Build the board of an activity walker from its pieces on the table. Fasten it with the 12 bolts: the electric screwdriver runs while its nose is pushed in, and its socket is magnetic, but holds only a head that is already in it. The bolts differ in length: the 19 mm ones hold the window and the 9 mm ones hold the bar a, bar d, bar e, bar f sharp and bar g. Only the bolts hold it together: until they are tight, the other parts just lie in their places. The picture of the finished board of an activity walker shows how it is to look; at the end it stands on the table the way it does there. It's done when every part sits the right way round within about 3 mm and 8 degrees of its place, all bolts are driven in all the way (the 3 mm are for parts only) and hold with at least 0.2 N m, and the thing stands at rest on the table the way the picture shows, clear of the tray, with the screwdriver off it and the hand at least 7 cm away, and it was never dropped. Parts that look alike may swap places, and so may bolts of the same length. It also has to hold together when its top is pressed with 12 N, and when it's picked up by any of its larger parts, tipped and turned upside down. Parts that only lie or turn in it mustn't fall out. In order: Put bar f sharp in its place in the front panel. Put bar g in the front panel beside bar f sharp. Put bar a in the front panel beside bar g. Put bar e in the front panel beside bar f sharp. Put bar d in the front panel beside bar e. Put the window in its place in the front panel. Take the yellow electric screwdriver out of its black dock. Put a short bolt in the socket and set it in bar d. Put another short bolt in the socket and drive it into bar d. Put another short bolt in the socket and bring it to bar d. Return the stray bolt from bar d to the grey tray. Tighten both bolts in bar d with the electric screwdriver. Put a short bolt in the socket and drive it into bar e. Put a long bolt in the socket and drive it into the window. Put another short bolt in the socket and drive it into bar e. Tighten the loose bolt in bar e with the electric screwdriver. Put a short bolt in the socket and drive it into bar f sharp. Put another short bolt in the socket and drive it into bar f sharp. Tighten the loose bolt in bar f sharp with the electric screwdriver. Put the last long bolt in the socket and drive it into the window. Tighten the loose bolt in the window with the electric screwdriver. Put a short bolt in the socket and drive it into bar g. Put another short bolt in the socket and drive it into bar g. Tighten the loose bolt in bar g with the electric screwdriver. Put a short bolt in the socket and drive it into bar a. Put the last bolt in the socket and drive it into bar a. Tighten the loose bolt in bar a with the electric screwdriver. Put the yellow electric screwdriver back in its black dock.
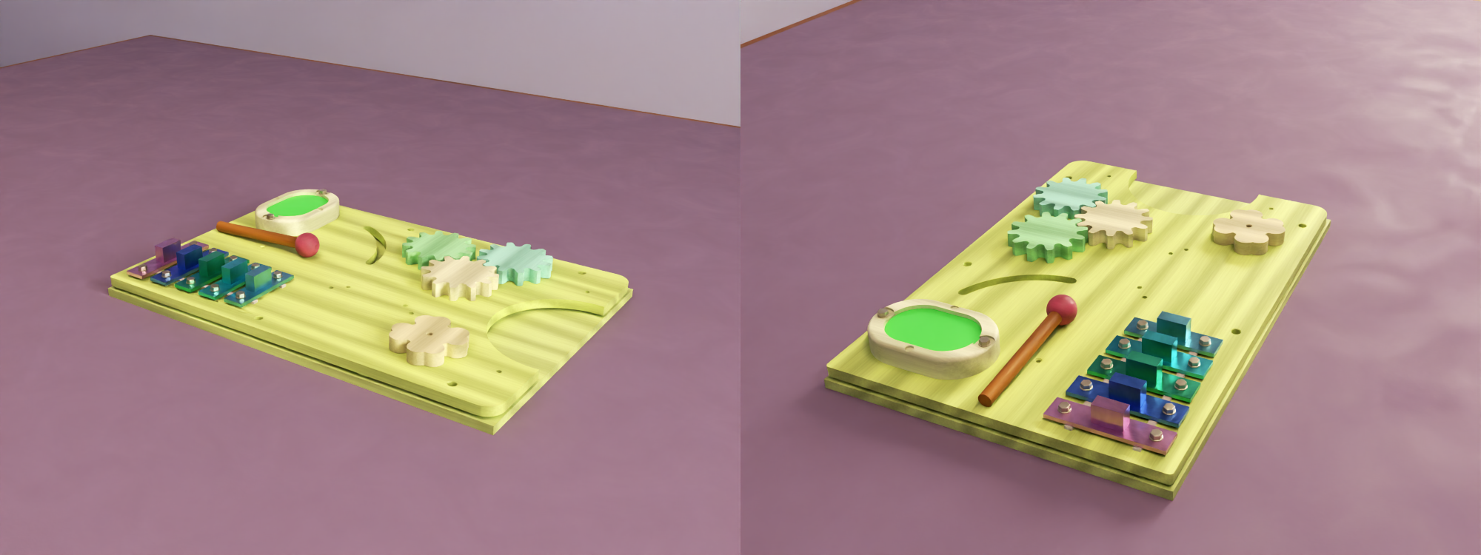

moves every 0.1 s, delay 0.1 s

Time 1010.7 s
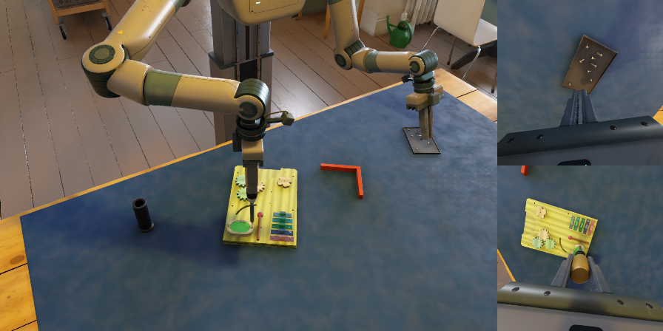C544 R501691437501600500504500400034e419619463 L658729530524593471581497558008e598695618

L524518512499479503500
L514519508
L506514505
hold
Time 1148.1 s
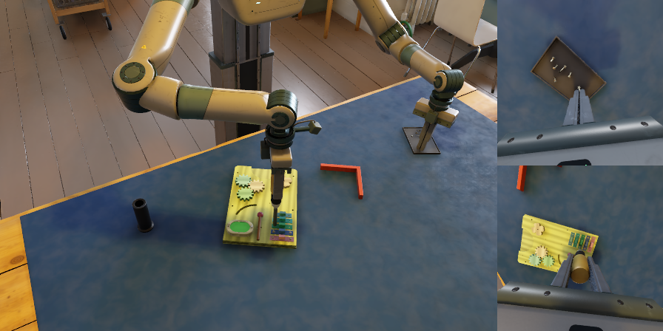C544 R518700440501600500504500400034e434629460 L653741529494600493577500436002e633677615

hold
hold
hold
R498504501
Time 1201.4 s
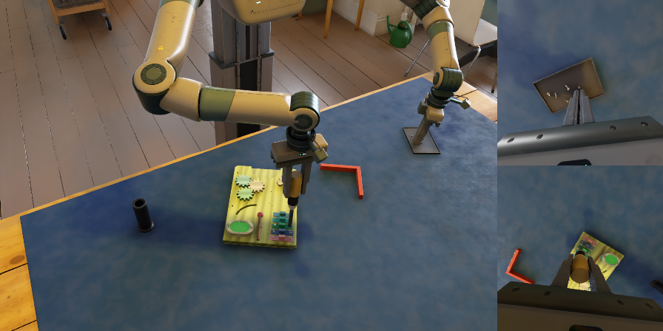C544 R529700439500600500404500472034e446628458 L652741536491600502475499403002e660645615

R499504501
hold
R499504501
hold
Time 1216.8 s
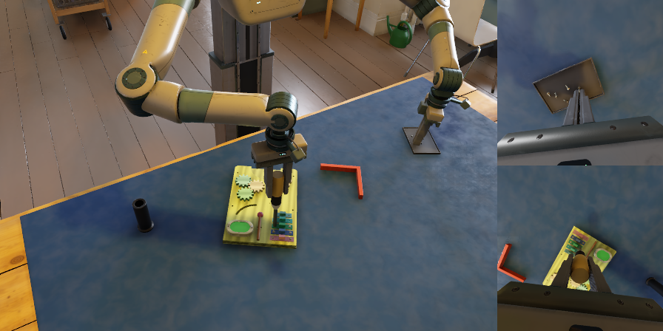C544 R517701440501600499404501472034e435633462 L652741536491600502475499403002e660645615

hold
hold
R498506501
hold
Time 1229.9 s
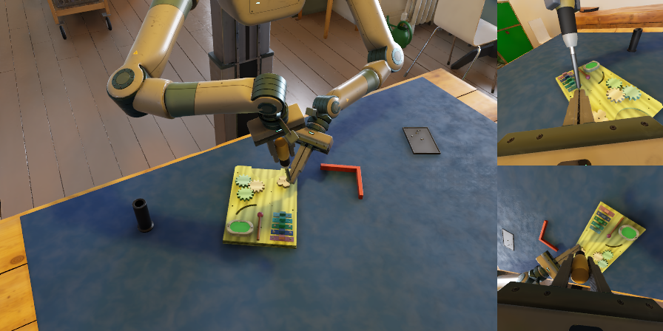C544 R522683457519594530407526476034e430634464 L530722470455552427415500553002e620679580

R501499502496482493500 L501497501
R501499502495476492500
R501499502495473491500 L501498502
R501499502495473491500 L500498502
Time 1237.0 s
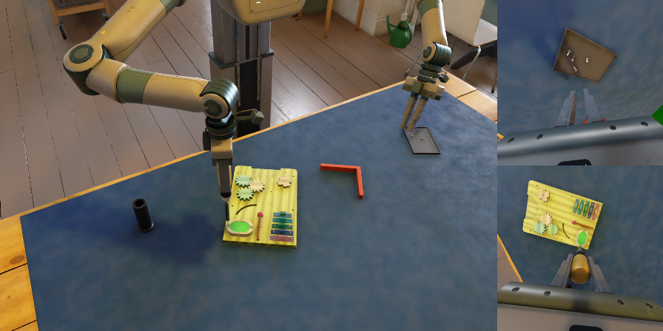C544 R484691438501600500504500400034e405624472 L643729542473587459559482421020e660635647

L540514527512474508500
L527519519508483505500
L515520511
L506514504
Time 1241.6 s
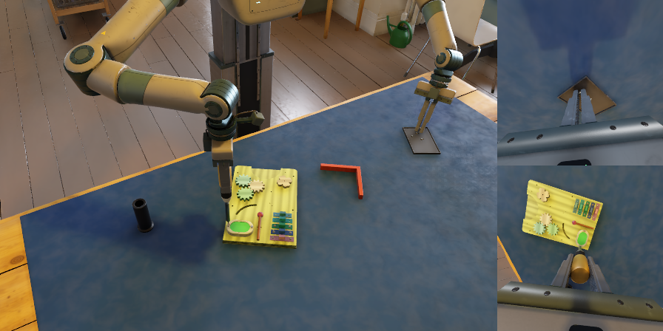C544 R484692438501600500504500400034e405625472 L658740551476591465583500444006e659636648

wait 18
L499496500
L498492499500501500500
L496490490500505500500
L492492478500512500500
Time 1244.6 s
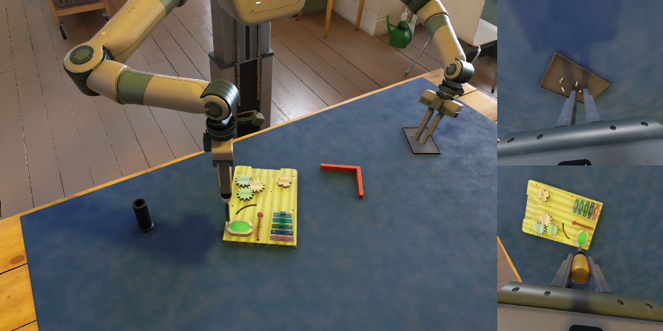C544 R484692438501600500504500400034e405624472 L654739536468591472566500425021e658646632

L500497501500500500500
L500491501
L499488500503502495500
L497489500508505489489
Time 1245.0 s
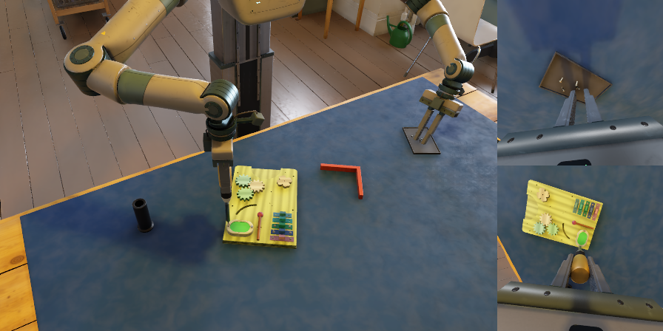C544 R484692438501600500504500400034e405624472 L654738536468591472566500425020e658646632

L496492499512508484500
L496495499515510481500
L497496499514509482500
L498497500511507485500
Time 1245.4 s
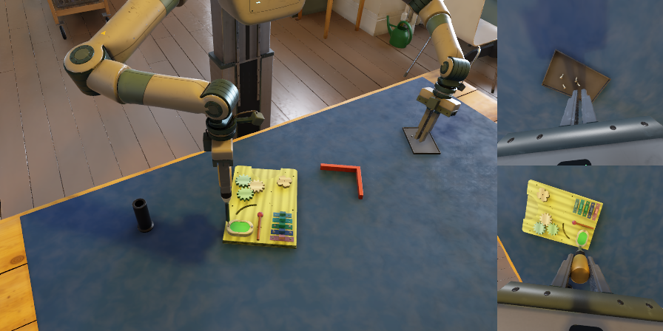C544 R484692438501600500504500400034e405624472 L653736535482597486559499419008e659645628

L499498500507504491500
L500499502504502495500
hold
L499499501
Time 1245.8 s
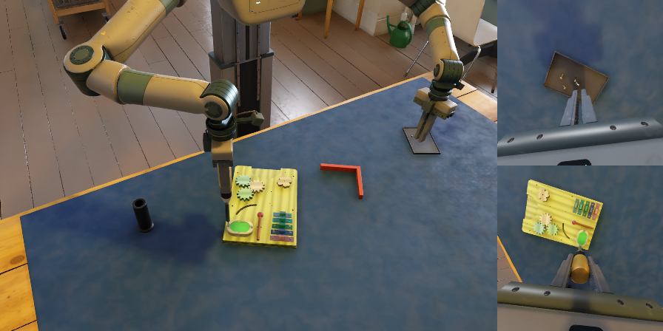C544 R484692438501600500504500400034e405624472 L653736535492600495555500416008e659646622

hold
hold
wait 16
L499497501
L498494500
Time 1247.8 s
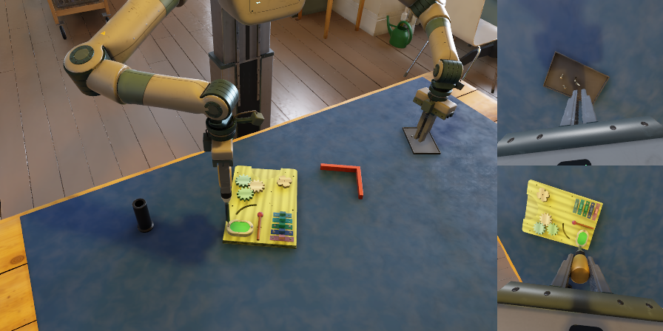C544 R484692438501600500504500400034e405624472 L653736535493600495555500416008e659646621

L498492500
L497491499
L498493499
hold
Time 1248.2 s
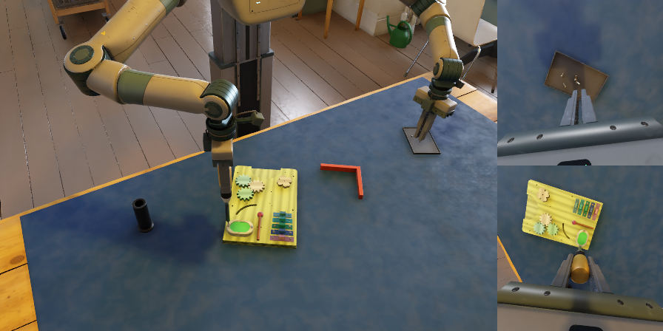C544 R484692438501600500504500400034e405624472 L652734535493600495555500416008e660646621

hold
hold
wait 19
L500498501500498500500
L500497501500496500500
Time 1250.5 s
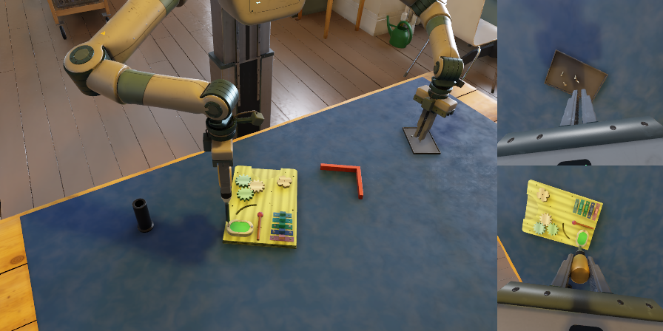C544 R484692438501600500504500400034e405624472 L652733535493600495555500416008e660645621

L501496502501489500500
L502496503501482500500
L503497504502474500500
L503498504503469500500
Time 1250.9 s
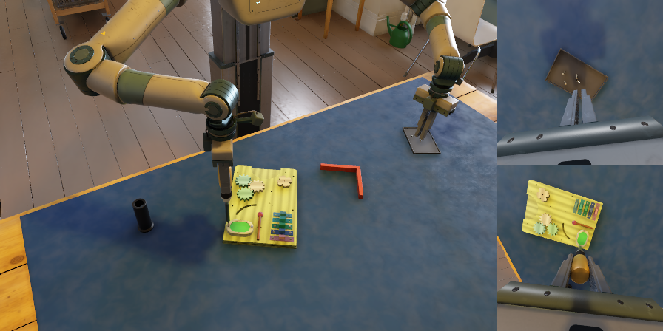C544 R484692438501600500504500400034e405624472 L652732535493600495565501424008e660646622

L504498504503465500500
L504498504503463499500
L504497504503463499500
L504498505503463499500
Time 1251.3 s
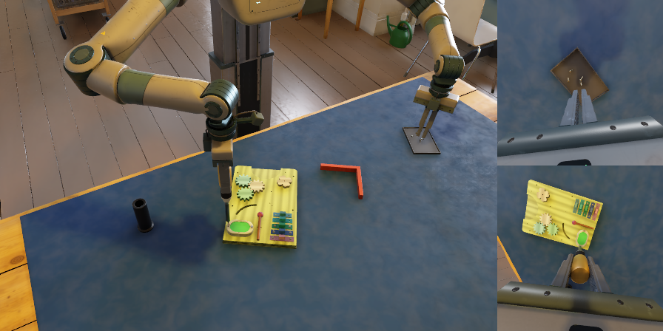C544 R484692438501600500504500400034e405624472 L654731536495600496589502454008e659647622

L504498505502463499500
L504498505502462499500
L504498504501462499500
L504499504502462499500
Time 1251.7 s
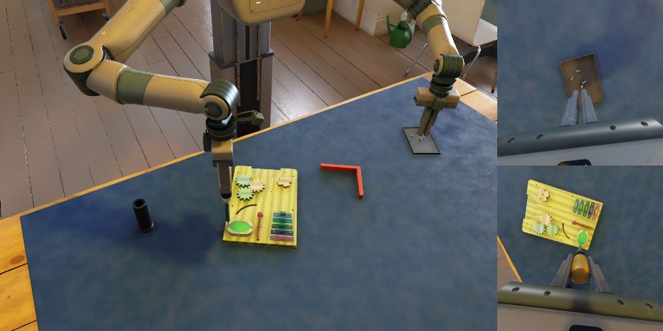C544 R484692438501600500504500400034e405624472 L655731537498600497600502495008e657649623

L504499505501463498500
L504499504501463498500
L504498505501463498500
L505498504501463499500
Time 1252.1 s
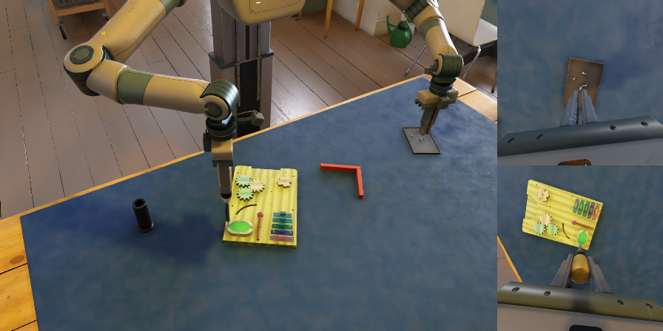C544 R484692438501600500504500400034e405624472 L656731538500600498593500536008e656652624

L505497504500462498500
L505498505500462498500
L504498505500462498500
L504498504500463498500
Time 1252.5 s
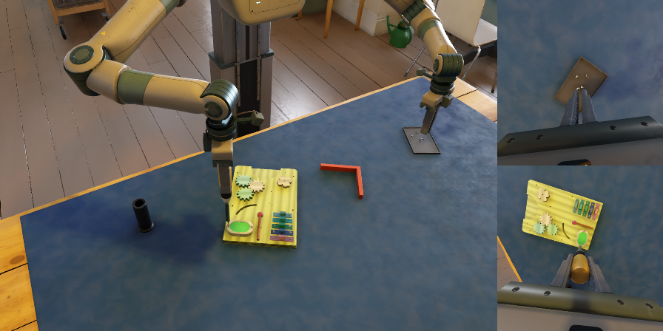C544 R484692438501600500504500400034e405624472 L658730540503600499570499571008e654654625

L504499505500463498500
L504499505500463498500
L504499505499463497500
L504499505499463497500e492510499
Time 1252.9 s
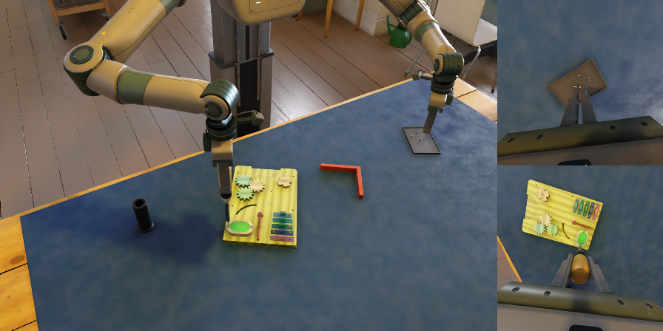C544 R484692438501600500504500400034e405624472 L659730541505600501535498594008e651658625

L504500505499463497500
L505501504498463497500
L504506504498465498500
L504511503498469497500
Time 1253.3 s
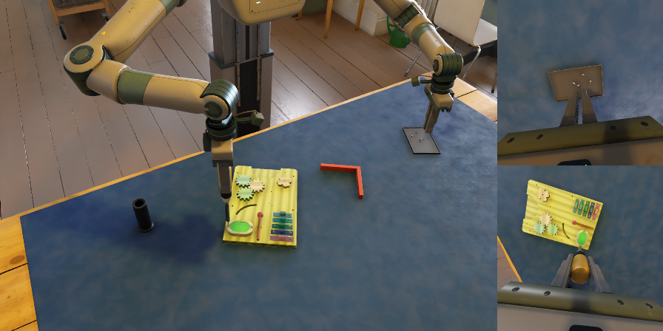C544 R484692438501600500504500400034e405624472 L661731542507600502494499600008e648661626

L502516502499477498500
L501517502
L501513501
L500507501
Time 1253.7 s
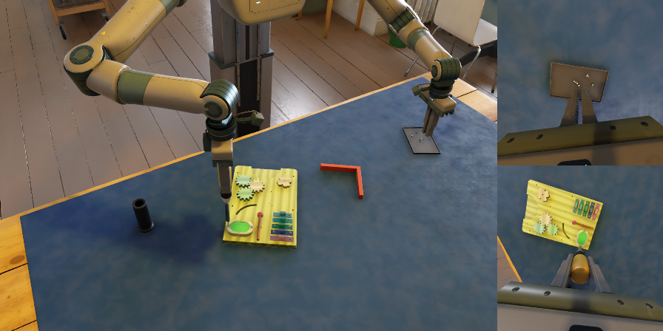C544 R484692438501600500504500400034e405624472 L662735542508600503470500595008e644666625

hold
hold
hold
hold
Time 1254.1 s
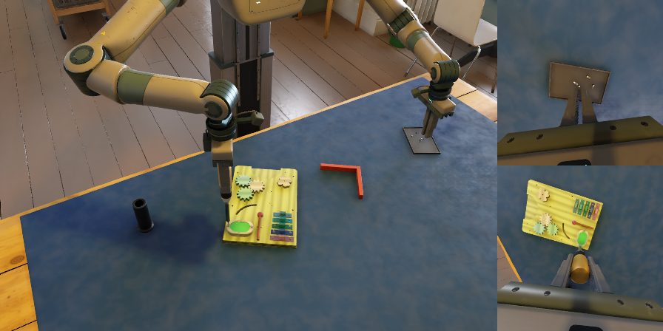C544 R484692438501600500504500400034e405624472 L661737542509600502470500595008e643666625

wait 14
L500500501
L500503501500499500500
L500505501
L500506501
L500506501
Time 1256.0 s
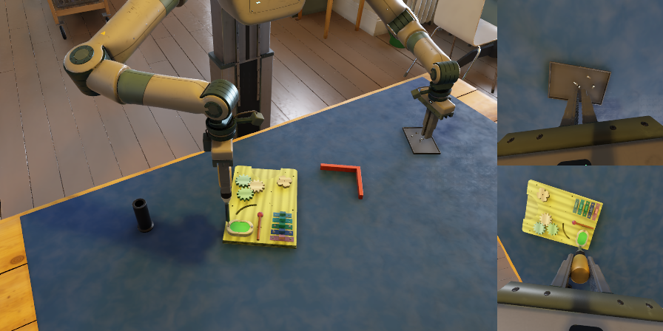C544 R484692438501600500504500400034e405624472 L662738542509600503469500595008e643667625

L500505501
L499504501
L499504501
hold
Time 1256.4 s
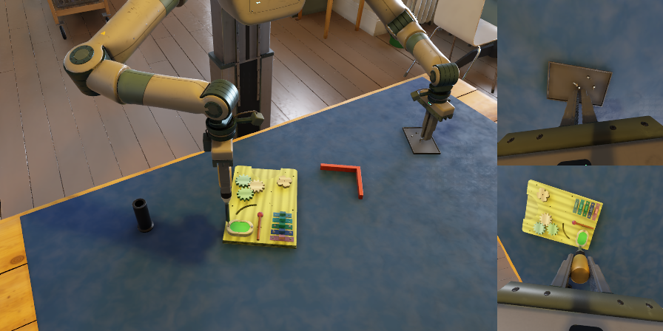C544 R484692438501600500504500400034e405624472 L662740542509600503469500595008e642667625

L499503501
hold
L500502501
L500502501
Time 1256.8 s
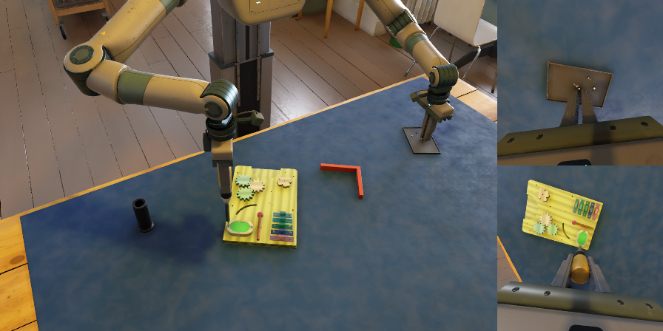C544 R484692438501600500504500400034e405624472 L662741542509600503469500595008e642668625

L500499501
hold
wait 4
L499499501500500500503
L499499501500500500503
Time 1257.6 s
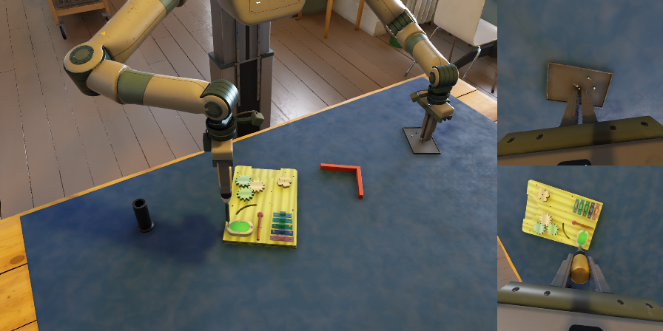C544 R484692438501600500504500400034e405624472 L662741542509600503469500595008e642668625

L500499501500500500495
hold
L500500501499500500495
hold
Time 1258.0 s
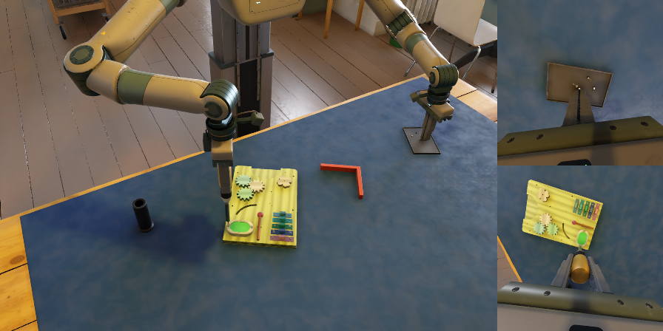C544 R484692438501600500504500400034e405624472 L662741542509600503469500595002e642668625

hold
L499499501500500500500
hold
hold
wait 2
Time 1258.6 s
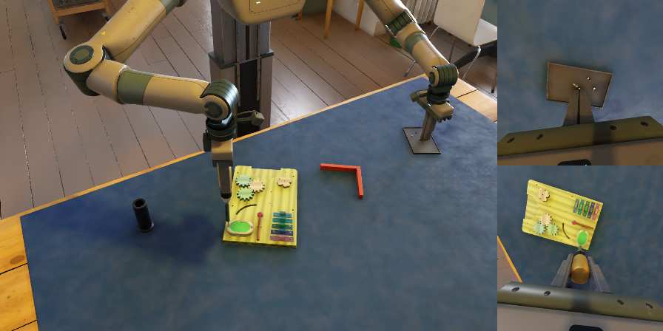C544 R484692438501600500504500400034e405624472 L661741542509600502469500595002e642668625

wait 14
R499499501
R499500501
R499501501
R500501501
hold
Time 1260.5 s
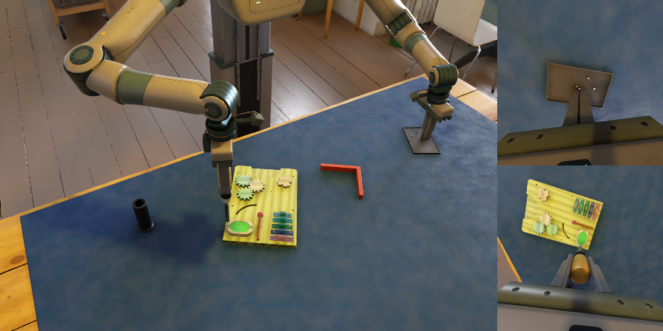C544 R484693438501600500504500400034e405625473 L661741542509600502469500595002e642668625

R500500501
R500500501
hold
hold
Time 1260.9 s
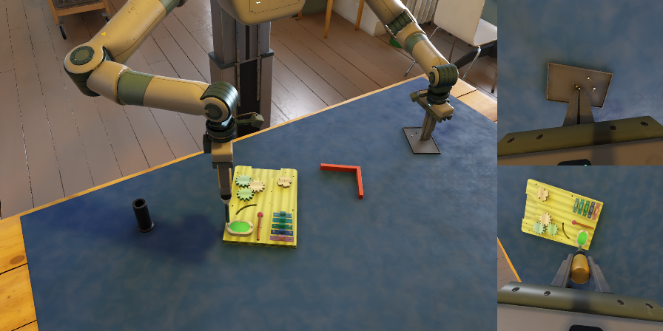C544 R484693438501600500504500400034e405625473 L661741542509600502469500595002e642668625

R500499502
R499499501
hold
hold
R500498500
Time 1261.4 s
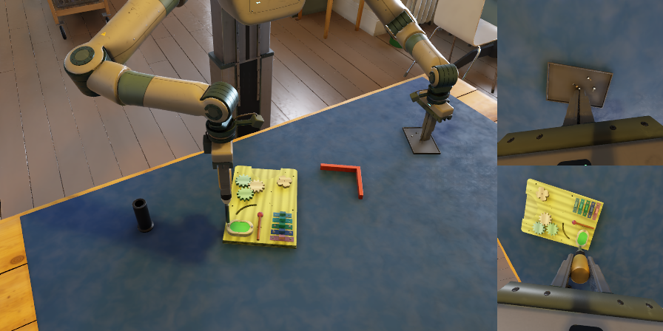C544 R484694438501600500504500400034e405625473 L661741542509600502469500595002e642668625

hold
R500498501
hold
R499498501
R500498501
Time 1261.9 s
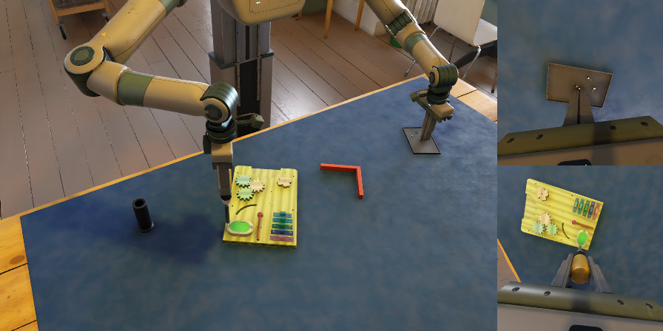C544 R484694438501600500504500400034e405625473 L661741542509600502469500595002e642668625

R500499502
R500499502
R499499502
R499498501
R500498500
R501498501
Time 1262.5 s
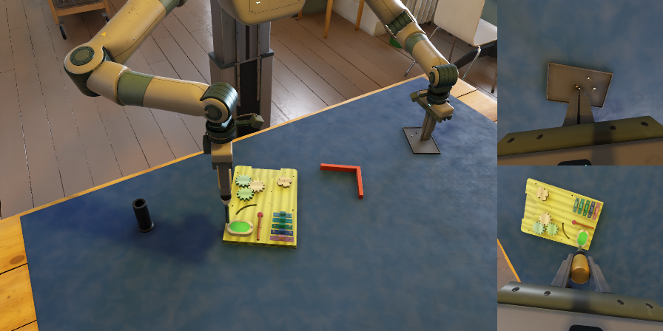C544 R484694438501600500504500400034e405625473 L661741542508600502469500595002e642668625

hold
R500498501
R499498501
hold
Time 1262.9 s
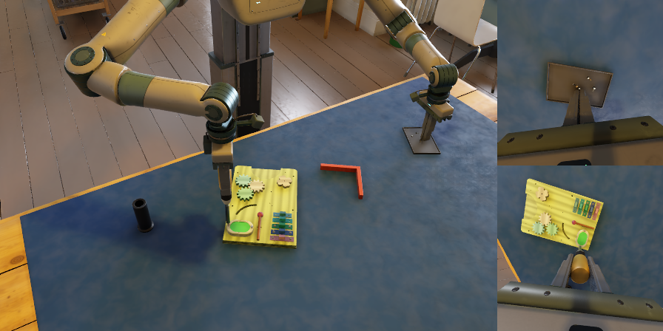C544 R484694438501600500504500400034e405625473 L661741542508600502469500595002e642668625

R500498501
R500500501
R500501502
R500502502
R500502501
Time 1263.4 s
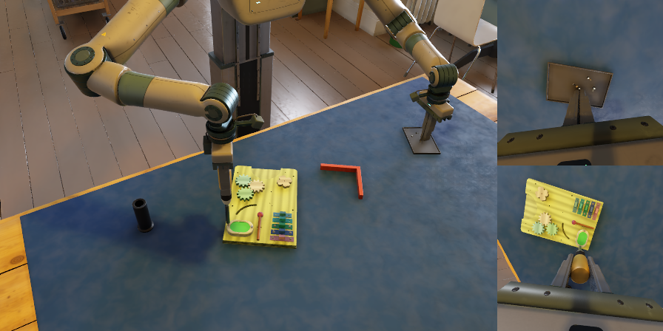C544 R484694438501600500504500400034e405625473 L661741542509600502469500595002e642668625

R500502501
R499502501
R499502501
R499501501
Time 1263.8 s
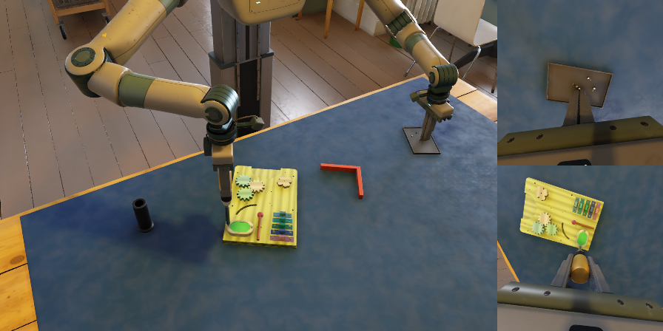C544 R484696438501600500504500400034e405626473 L661741542509600502469500595002e642668625

R500500502
hold
R500499502
R499499501
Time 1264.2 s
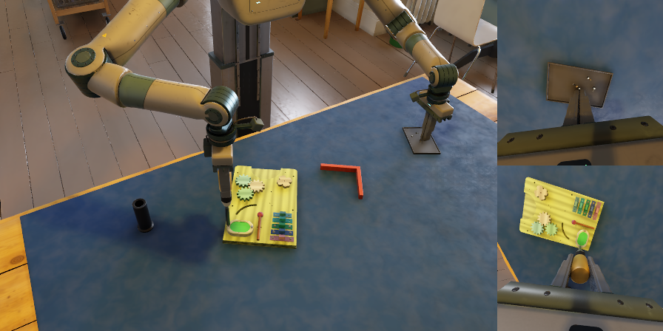C544 R484696438501600500504500400034e405626473 L661741542509600502469500595002e642668625

R499499500
R500499500
hold
R500498502
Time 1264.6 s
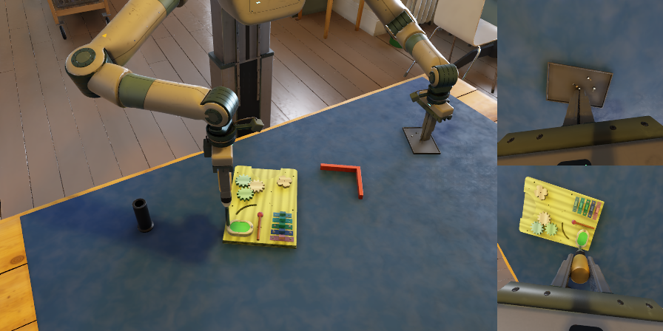C544 R484697438501600500504500400034e405626473 L661741542509600502469500595002e642668625

R500499501
hold
R499500501
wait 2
R500498501
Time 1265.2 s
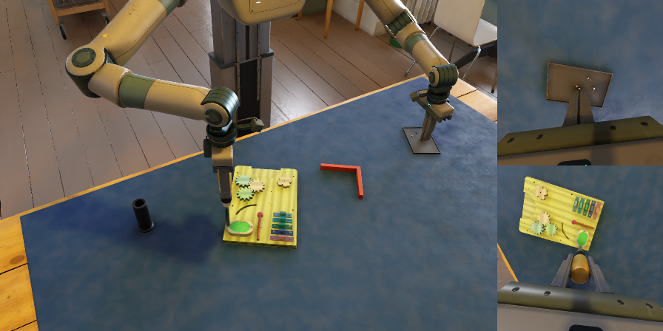C544 R484697438501600500504500400034e405626473 L661741542509600502469500595002e642668625

hold
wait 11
R499500501
R499502501
R499504501
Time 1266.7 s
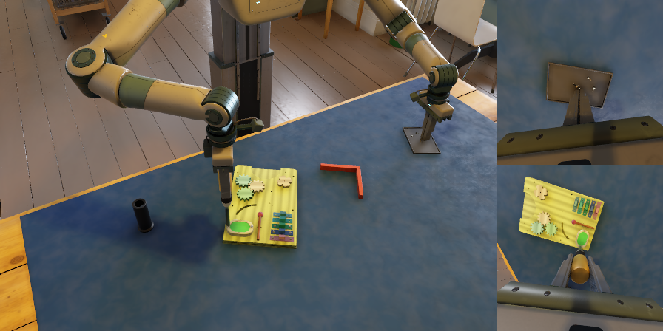C544 R484697438501600500504500400034e405626473 L661741542509600502469500595002e642668625

hold
hold
R500503501
R500504501
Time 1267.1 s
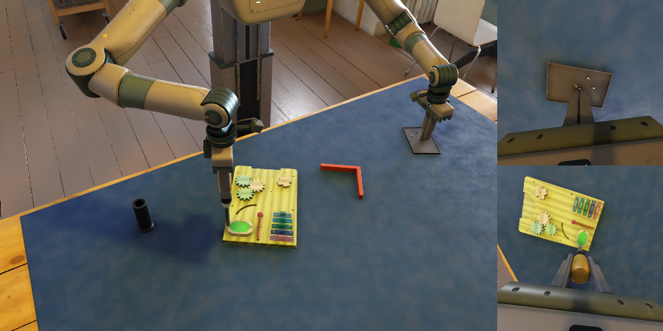C544 R484697438501600500504500400034e405627473 L661741543508600502469501595002e642668625

hold
hold
R499503501
R499504501
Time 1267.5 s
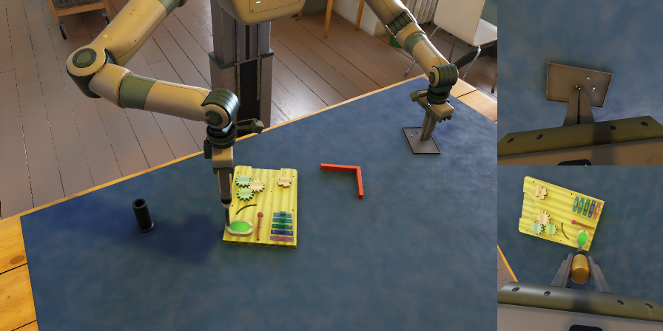C544 R484698438501600500504500400034e405627473 L661741543508600502469501595002e642668625

hold
hold
R499504502
hold
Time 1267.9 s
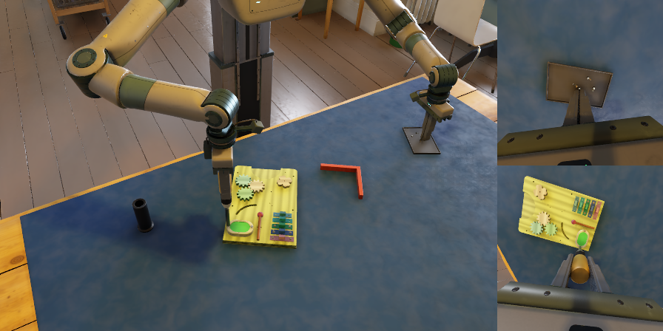C544 R484698438501600500504500400034e405627473 L661741543508600502469501595002e642668625

hold
R499504501
hold
hold
